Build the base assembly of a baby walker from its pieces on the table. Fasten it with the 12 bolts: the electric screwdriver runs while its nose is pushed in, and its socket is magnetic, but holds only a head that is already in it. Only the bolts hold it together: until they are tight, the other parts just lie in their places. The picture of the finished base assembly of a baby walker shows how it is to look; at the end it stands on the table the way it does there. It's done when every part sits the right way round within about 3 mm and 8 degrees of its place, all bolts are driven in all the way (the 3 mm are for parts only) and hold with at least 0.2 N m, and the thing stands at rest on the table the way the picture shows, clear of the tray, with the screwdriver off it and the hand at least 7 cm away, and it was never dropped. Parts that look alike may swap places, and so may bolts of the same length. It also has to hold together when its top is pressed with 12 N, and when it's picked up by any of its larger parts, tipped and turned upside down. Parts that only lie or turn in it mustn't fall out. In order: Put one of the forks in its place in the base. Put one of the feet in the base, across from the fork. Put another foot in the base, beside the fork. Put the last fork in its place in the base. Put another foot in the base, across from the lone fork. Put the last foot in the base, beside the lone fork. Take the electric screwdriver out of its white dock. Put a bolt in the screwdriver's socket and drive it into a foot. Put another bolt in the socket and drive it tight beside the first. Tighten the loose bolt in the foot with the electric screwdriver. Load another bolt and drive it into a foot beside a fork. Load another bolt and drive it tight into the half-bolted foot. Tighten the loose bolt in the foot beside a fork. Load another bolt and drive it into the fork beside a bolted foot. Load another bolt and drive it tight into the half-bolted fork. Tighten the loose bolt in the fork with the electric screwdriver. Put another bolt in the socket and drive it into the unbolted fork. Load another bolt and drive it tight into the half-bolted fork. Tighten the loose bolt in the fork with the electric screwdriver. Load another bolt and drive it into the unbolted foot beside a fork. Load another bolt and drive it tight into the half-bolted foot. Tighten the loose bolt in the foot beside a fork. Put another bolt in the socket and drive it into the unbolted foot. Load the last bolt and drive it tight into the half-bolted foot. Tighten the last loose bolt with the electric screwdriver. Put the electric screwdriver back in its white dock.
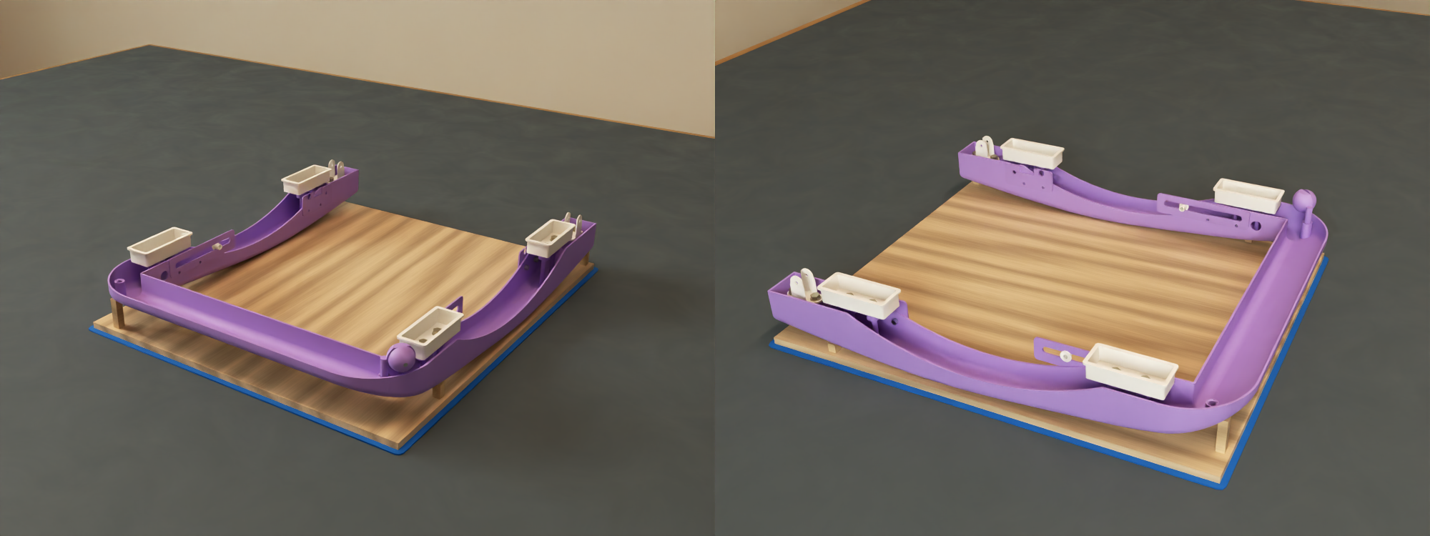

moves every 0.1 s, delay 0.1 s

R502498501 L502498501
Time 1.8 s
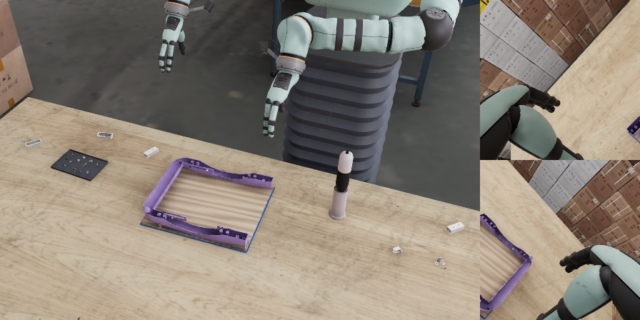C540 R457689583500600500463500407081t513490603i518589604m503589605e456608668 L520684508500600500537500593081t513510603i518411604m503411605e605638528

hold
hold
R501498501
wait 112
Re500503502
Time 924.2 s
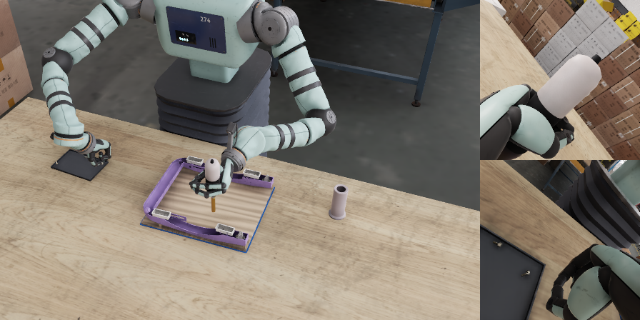C540 R397773572497600498567503574000t514533590i516543592m505537553e364712620 L472725496406504468468471590000t512469602i517464603m504464601e559736579

R512500490494517497500 L455507511516505501500
R513500490494517497500 L455512512517505501500
R514500489493516496500 L456514511517504501500e460506493
R514500489493516496500 L456514510516504502500
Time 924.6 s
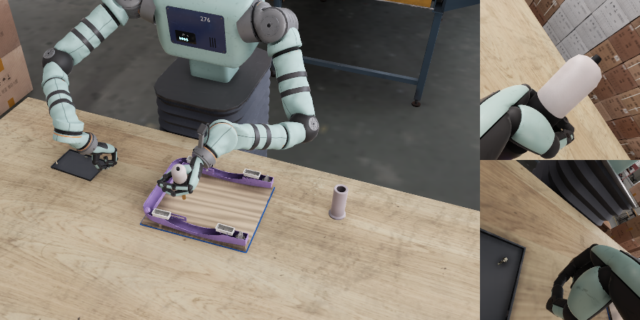C540 R403773567500599489584506554000t514533590i516543592m505537553e363714624 L452729501403508476476448582000t512469602i517464603m504464601e545737572

R513501489494516497500 L456515510516504502500
R514502489494516497500 L457515510516504501500
R515503489494517496500 L458519509515504501500
R514504489494517496500 L460523508514504501500
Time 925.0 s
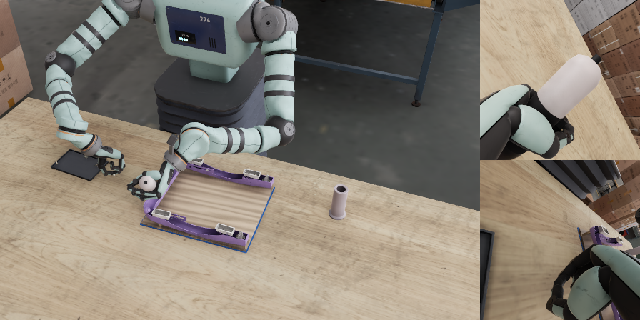C540 R408775561501598480595505531000t514533590i516543592m505537553e363719627 L431737505402509485483429568000t512469602i517464603m504464601e528738570

R512506491494515497500 L463527507513504501500t507483493
R511507492494513498500 L466530506513503501500
R509507494495510498500 L469530506512503501500e473488495
R506507496497507499500 L473527508510502501500
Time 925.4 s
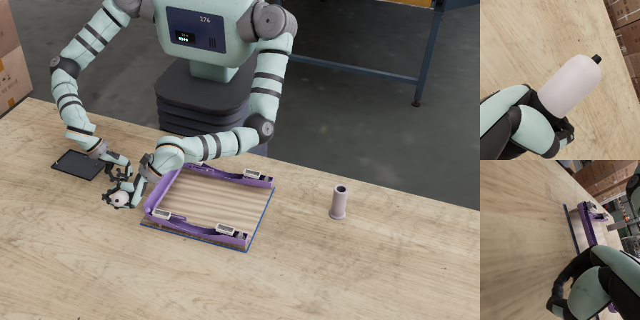C540 R414778555500596471600502506000t514533590i516542592m505537553e366725631 L412751509401508494490415551000t513469602i517464603m504464601e510734569

R504506499498504500500 L480522509508501501500
R503504501499502500500 L486517510506501500500
R502502501 L493511510
R502501501 L499506510501500499500
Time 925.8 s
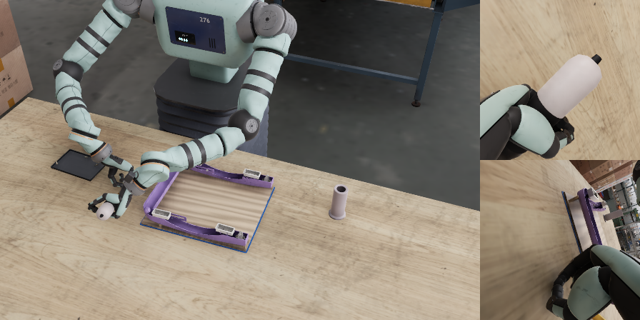C540 R415781554499595469600501500000t514533590i516542592m505537553e367727632 L403761512400507497492409542000t513469602i517464603m504464601e504732570

L501502508
L501500505
hold
hold
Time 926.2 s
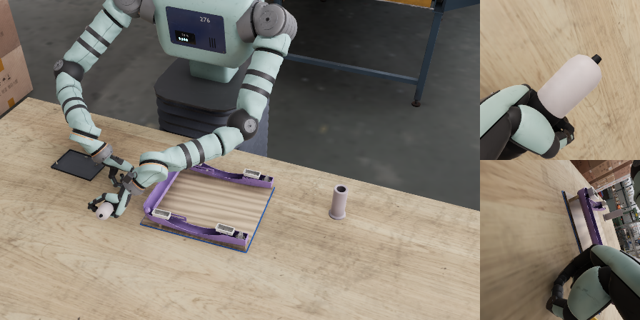C540 R415781554499595469600501500000t514533590i516542592m505537553e367727632 L403763515400508497492409541000t513469602i517464603m504464601e503734571

L501498501
hold
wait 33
L501498502
L501499504
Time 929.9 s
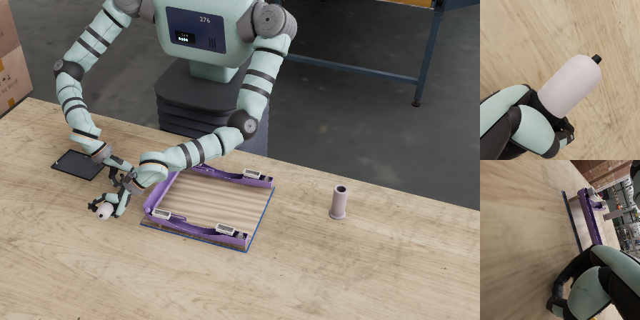C540 R416781554499595469600501500000t514533590i516542592m505537553e367727632 L403763515400508497492409541000t513469602i517464603m504464601e503734571

L501500506
L501500509e502501501
L501501510
L501501508
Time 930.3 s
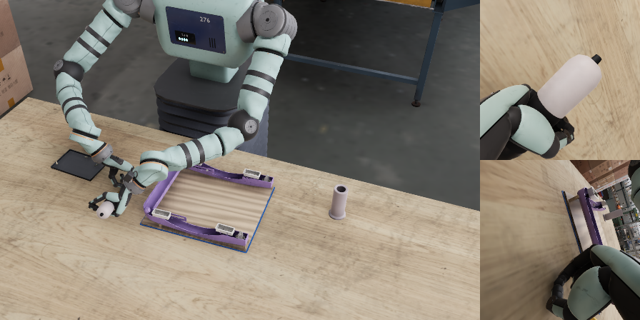C540 R416781554499595469600501500000t514533590i516542592m505537553e367727632 L403764518400508497492409541000t513469602i517464603m504464601e505735573

L501501506
L501499504
L501498504
L502498504
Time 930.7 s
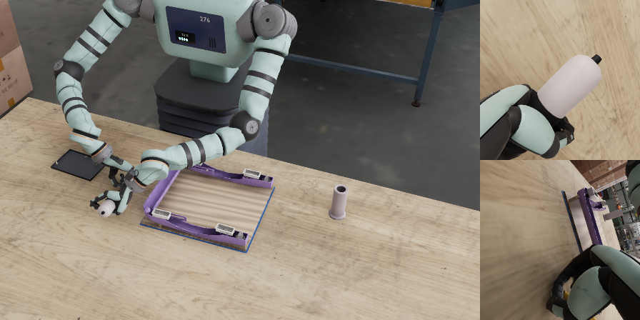C540 R416781554499595469600501500000t515533590i516542592m505537553e367727632 L403765520400508497492409541000t513469602i517464603m504464601e505736574

Ri502490493 L502499505
Rt502508496i502492495 L501499506500500500500
Rt501505498i501495498m500500501 L501500507
Rt501504498i501497498m500500502 L501500507
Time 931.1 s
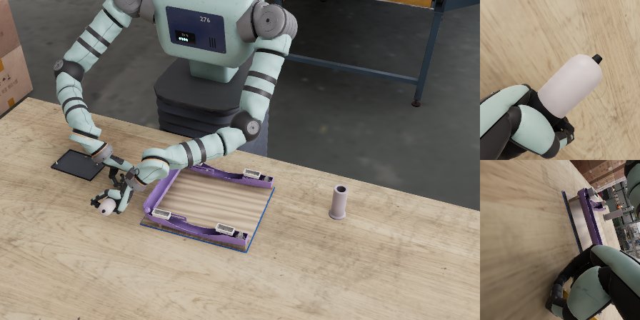C540 R416781554499595469600501500000t515532590i516542591m505537553e367727632 L403765522400507498492409541000t513469602i517464603m504464601e506737574

Rt501505498i501496498m500500503 L500500506
L500500506
L501499505
Rt499504498i500497499m500500501 L501499504
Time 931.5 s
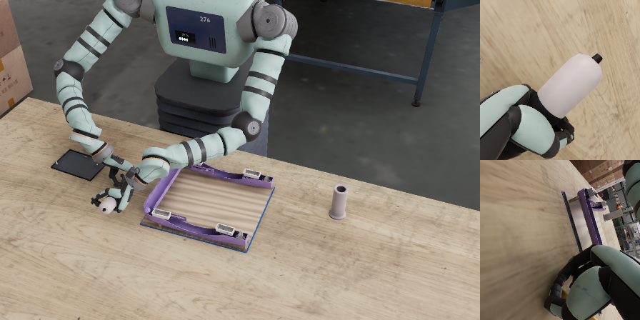C540 R416781554499595469600501500000t517532590i517542591m505537556e367727632 L403766523400507498492409541000t513469602i517464603m504464601e506738575

Rm500499502 L500499503
hold
hold
L501499501
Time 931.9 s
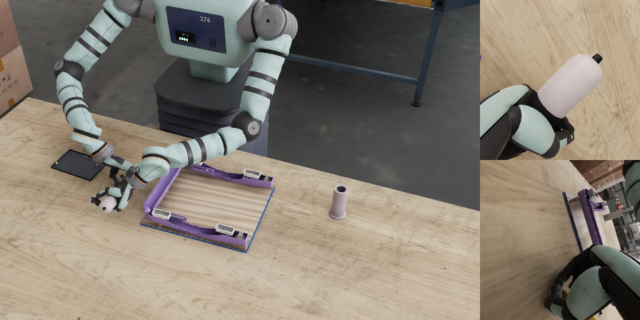C540 R416781555499595469600501500000t516533590i516542591m505536558e367728632 L403765524400508498492409541000t513469602i517464603m504464601e506738575

L501499499
L501499499
L501499500
hold
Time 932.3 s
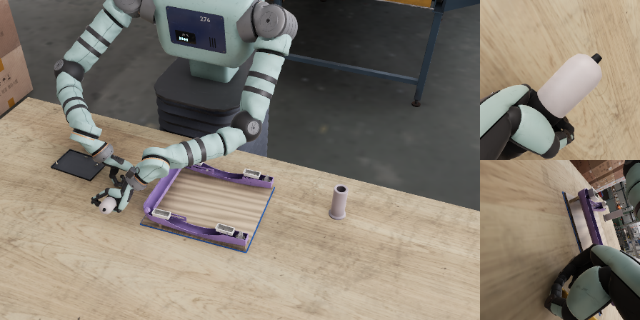C540 R416781555499595469600501500000t516533590i516542591m505536558e367728632 L403765523400507498492409541000t513469602i517464603m504464601e506738575

hold
L500499501
hold
hold
Rt499504498
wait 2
Rt499503498i500498500
Rt500501499i500499500
Rt500499500i500501500
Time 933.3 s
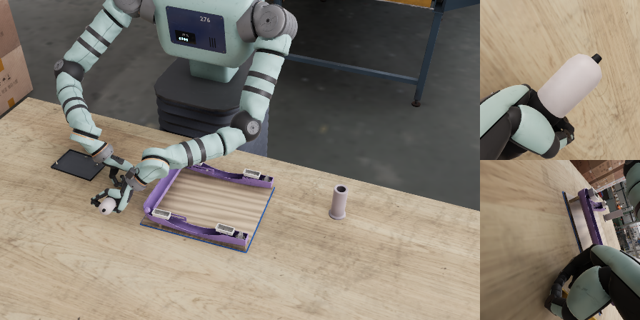C540 R416781554499595469600501500000t516533590i516542591m505536558e367728632 L403766522400507498492409541000t513469602i517464603m504464601e506738575

Rt500499500
Rt500498500i500502500
Rt500497501i500503501
Rt500495501i499505501
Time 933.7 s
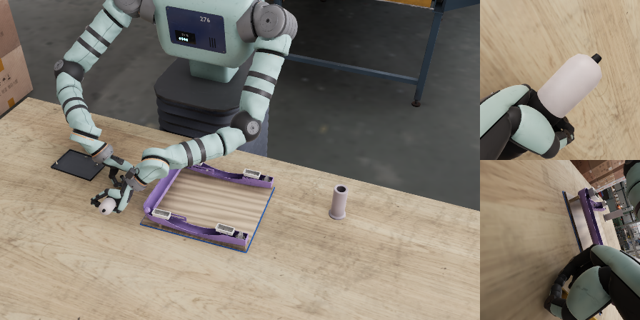C540 R416781554499595469600501500000t516532589i517543590m505536558e367728632 L403766522400507498492409541000t513469602i517464603m504464601e506738575

Rt500494501i499506502
Ri499506502
Rt500495501
Ri499504502
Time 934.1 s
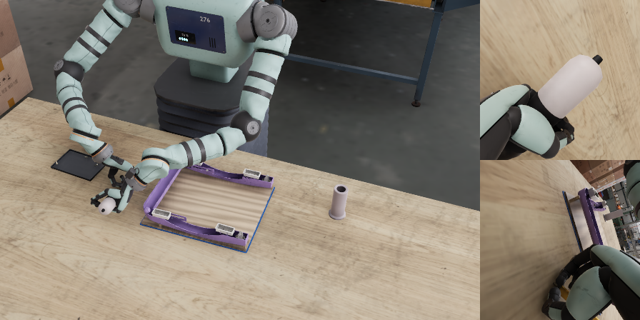C540 R416781554499595469600501500002t516527590i516546590m505536558e367728632 L403766522400507498492409541000t513469602i517464603m504464601e506738575

hold
Ri499504502
Rt499502501i499505502m500500504
Rt499501500i500500501
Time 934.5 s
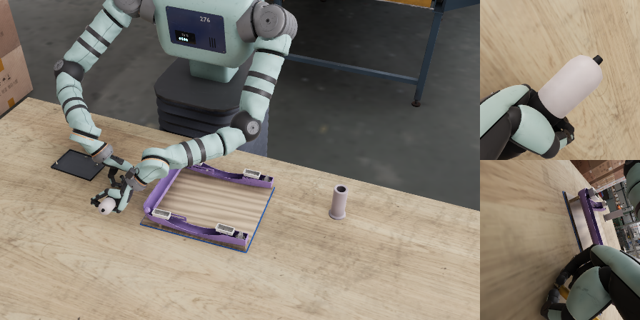C540 R416781554499595469600501500004t516525590i516547590m505536558e367727632 L403766522400507498492409541000t513469602i517464603m504464601e506737575

Rt499502499i500499499m500501500
R501497500t499502499m500500497
R500494502
R500491503t500501501i499504502m500500503
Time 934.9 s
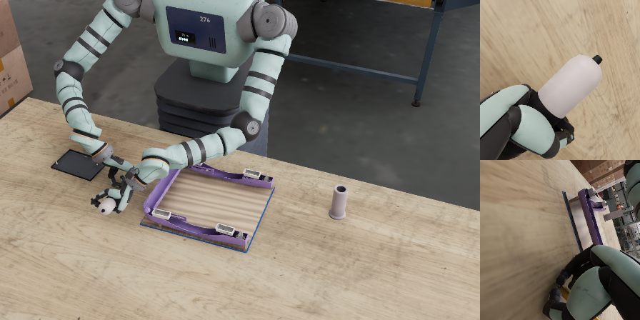C540 R416781555499595470600501500001t515528589i516547590m505537559e367727632 L403766522400507498492409541000t513469602i517464603m504464601e506738575

R500492503m500499503
R501494503t500500501i499504502
R501496502i500501501m500500501
Rm500501501
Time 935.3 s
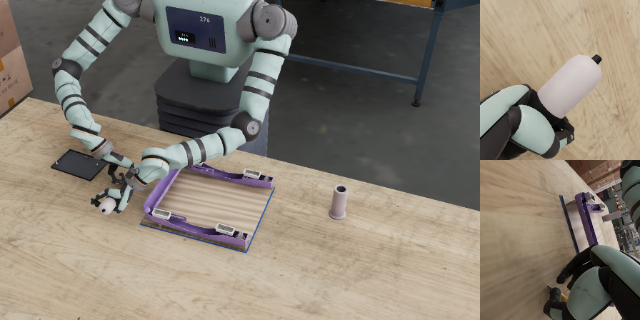C540 R416779555499595469600501500002t515528590i515551592m505536561e366726633 L403766523400507497492409541000t513469602i517464603m504464601e506738575

hold
Ri500499499
hold
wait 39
R501497501 L501497501
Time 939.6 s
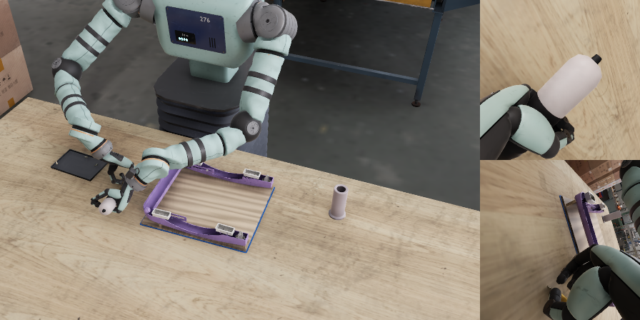C540 R415779555499595469600501500003t515528590i515550591m505537562e365726633 L403766523400507497492409541000t513469602i517464603m504464601e506738575

R502495501 L502496500
R504492499500502499500 L503494497
R507488496501505498500 L504491495498500499500
R511483492502509497500 L507485491496499499500
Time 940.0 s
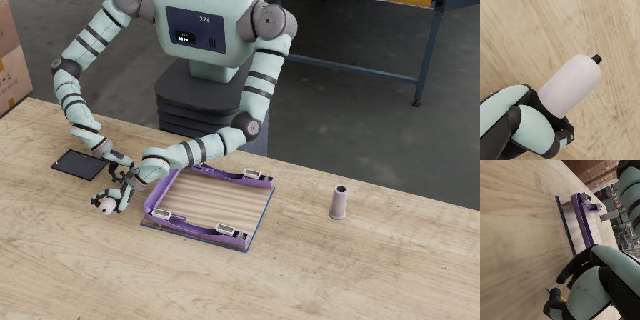C540 R416777555499595470600500498003t515528590i515550591m505537562e365726632 L403765521400507497492409541000t513469602i517464603m504464601e506738575

R515479488502512497500 L513478487494498499500
R517477486503513496500 L519472484492498499500
R518478484503514495500 L524468482490497498500
R519479482502515495500 L528466481488496498500
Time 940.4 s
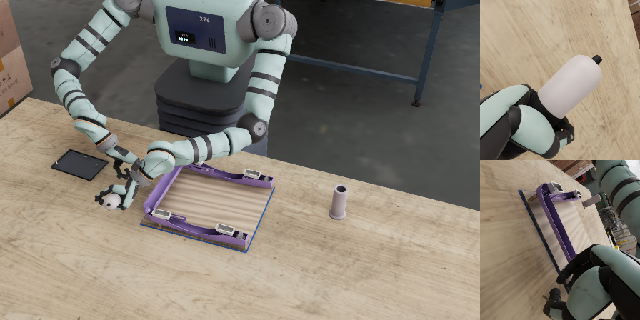C540 R424767548500597475597494477003t515528590i515550591m505537562e367723626 L411753514401509493489415552000t513469602i517464603m504464601e512737572

R518480482502515495500 L529466481487496498500e522496491
R518482482503515495500 L531470482486497498500
R517484482503516495500 L533472484486496498500
R517485482502515496500 L537474486485496498500
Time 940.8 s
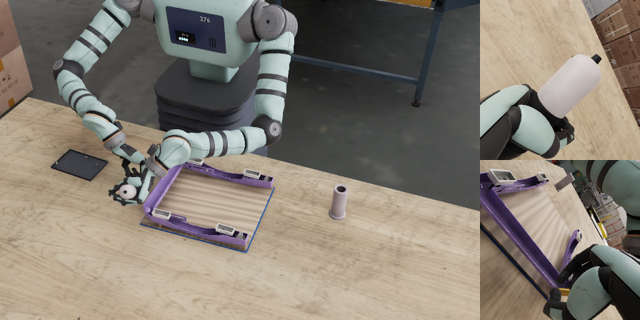C540 R430761541501598479590490457003t515528590i515550591m505537562e370721621 L423742506401509486484427566000t513469602i517464603m504464601e520736569

R517485483502515496500 L540477487484496498500
R517486483502515495500 L541479488484495498500e530501502
R516487482502515495500 L541480489484495497500
R517488483503515495500 L541480489483496497500
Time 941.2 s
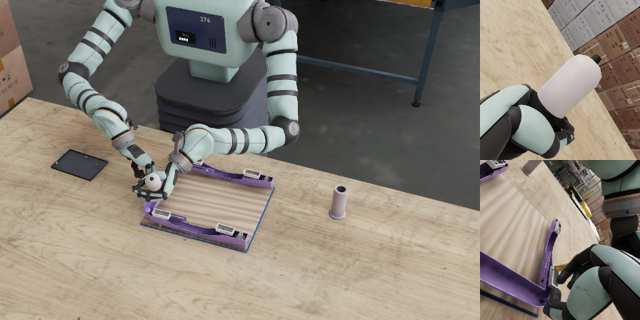C540 R438755532504598482577486437003t515528590i515550591m505537562e376720614 L440732500403508477476445580000t513469602i517464603m504464601e533737570

R517488484503516495500 L540480490483496498500
R517487483502516495500 L540484492484495498500
R517488483502515496500 L541489496484495498500e528502514
R517490483502515496500 L543493499484495498500
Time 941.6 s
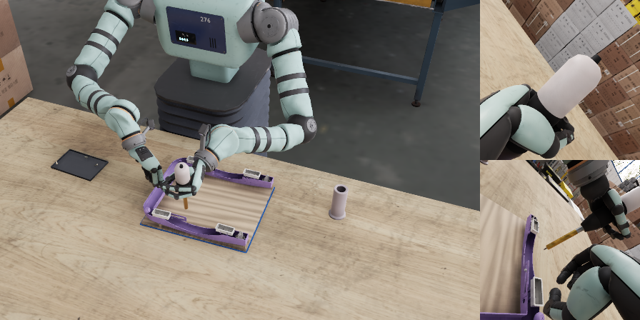C540 R445750524507599486558484420003t515528590i515550591m505537562e384719608 L459725495405505469469467589000t513469602i517464603m504464601e545738574

R518491483502515495500 L545497502484496497500
R517493483502515495500 L541502505485496498500
R517494484502515496500 L533506505487496499500
R515495486502514496500 L523507504491497499500
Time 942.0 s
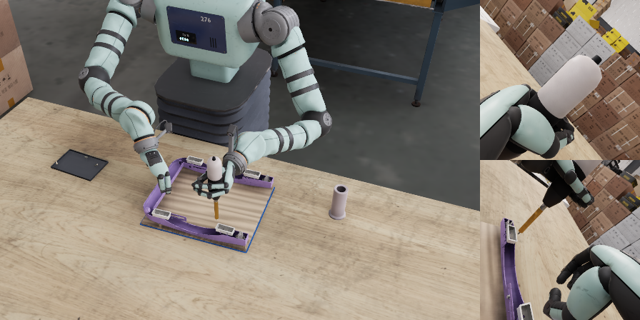C540 R454748516512599488537485408003t515528590i515550591m505537562e394717602 L478725496407500462463490592000t513469602i517464603m504464601e557741584

R512496488502512497500 L514507503495498499500
R509496490501509498500 L507505502497499499500
R505497494500506498500 L502502501
R502497498500504499500 L500501501500500500500
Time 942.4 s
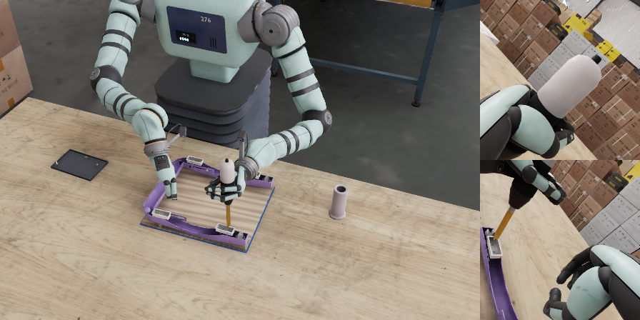C540 R459747510514598489521487403003t515528590i515550591m505537562e404714598 L484729496408498460460497592000t513469602i517464603m504464601e559744591

R501498501
hold
hold
hold
hold
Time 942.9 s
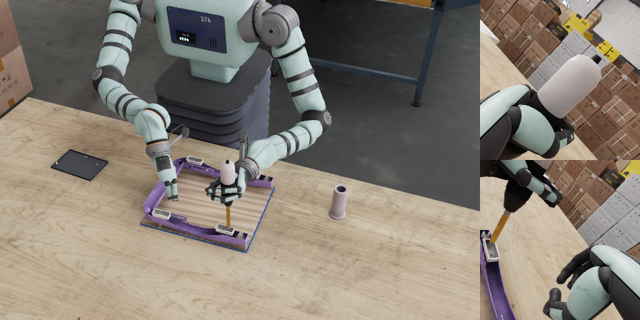C540 R460746509515598489519487403003t515528590i515550591m505537562e406714597 L484729496408497460460497592000t513469602i517464603m504464601e558745592

hold
hold
hold
hold
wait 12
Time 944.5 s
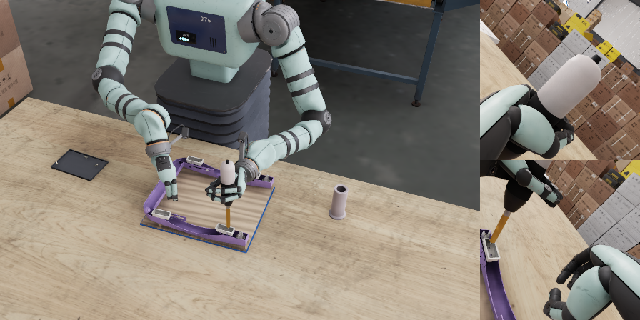C540 R460747509515598489519487403003t515528590i515550591m505537562e405714597 L484729496408497460460497592000t513469602i517464603m504464601e558745592

hold
hold
hold
hold
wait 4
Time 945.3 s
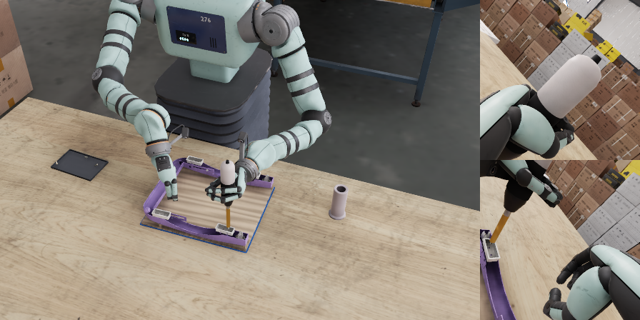C540 R460747509515598489519487403003t515528590i515550591m505537562e405714597 L484729496408497460460497592000t513469602i517464603m504464601e558745592

hold
hold
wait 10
L500499501
L500500501
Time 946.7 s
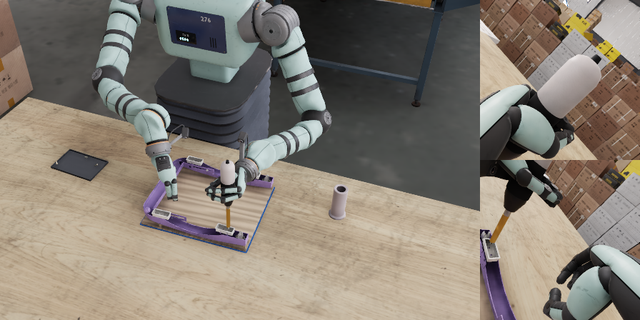C540 R460747509515598489519487403003t515528590i515550591m505537562e405714597 L484729496408497460460497592000t513469602i517464603m504464601e558745592

L500500502
L499501502
L499501501
L499501501
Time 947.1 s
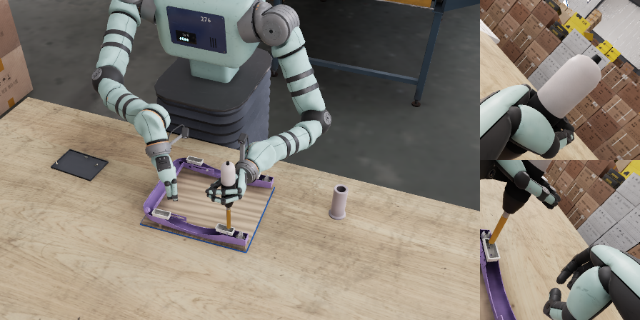C540 R460747509515598489519487403003t515528590i515550591m505537562e405714597 L484730496408497460460497592000t513469602i517464603m504464601e558745592

L500500502
L500499502
hold
hold
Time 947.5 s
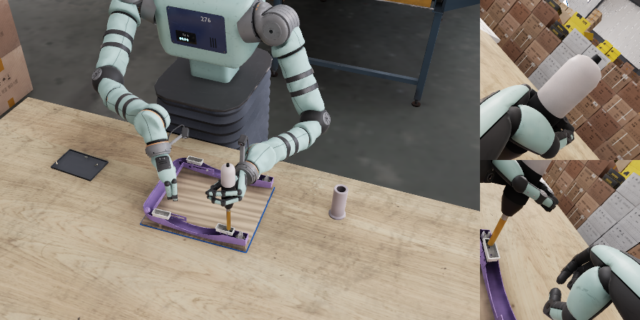C540 R460747509515598489519487403003t515528590i515550591m505537562e405714597 L484732496408497460460497592000t513469602i517464603m504464601e558745593

hold
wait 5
Lt508482493
hold
hold
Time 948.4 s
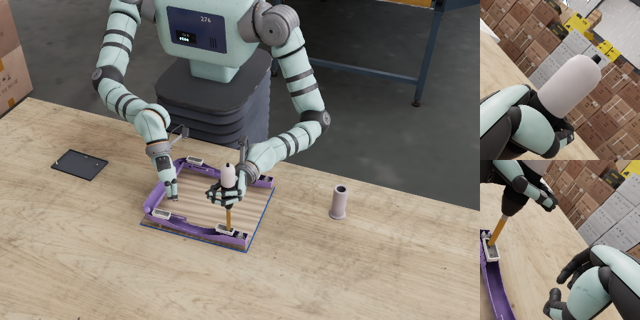C540 R460747509515598489519487403003t515528590i515550591m505537562e405714597 L484732496408497460460497592000t513469602i517464603m504464601e558745593

hold
hold
hold
hold
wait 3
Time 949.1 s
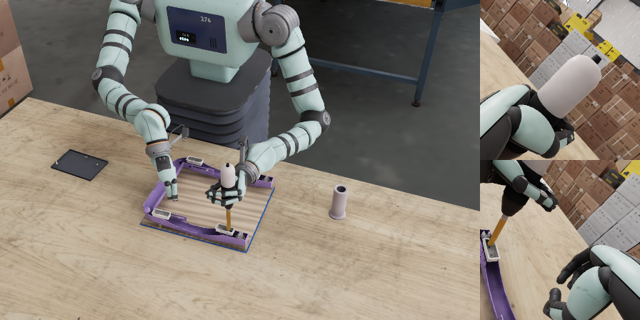C540 R460747509515598489519487403003t515528590i515550591m505537562e405714597 L484732496408497460460497592000t513469602i517464603m504464601e558745593

hold
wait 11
L499499501
L498501501
L498501502
